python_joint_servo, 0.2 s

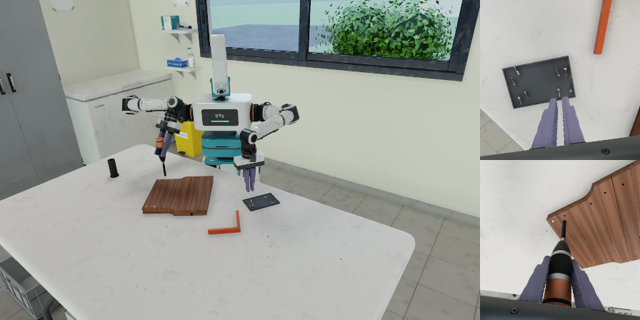R joints 118 48 -92 123 -96 103 -80, 458 -246 186, 47 -27 -84, 50 87 0, 36. L joints 108 30 -110 71 -72 85 65, 563 207 66, -1 -1 -100, 46 -89 0, 10. Torso joints 197. Base. Camera 1914 384 875, -89 -14 -44, -14 99 -4
right.servo_j([2.059, 0.844, -1.604, 2.144, -1.680, 1.800, -1.393])
right.gripper.move(0.036)
left.servo_j([1.888, 0.519, -1.914, 1.245, -1.248, 1.491, 1.142])
left.gripper.move(0.010)
torso.move(0.197)
base.move(0.000, 0.000, 0.000)

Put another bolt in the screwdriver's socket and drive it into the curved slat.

right.servo_j([2.060, 0.843, -1.603, 2.144, -1.679, 1.801, -1.392])
right.gripper.move(0.000)
left.servo_j([1.884, 0.520, -1.915, 1.247, -1.250, 1.486, 1.142])
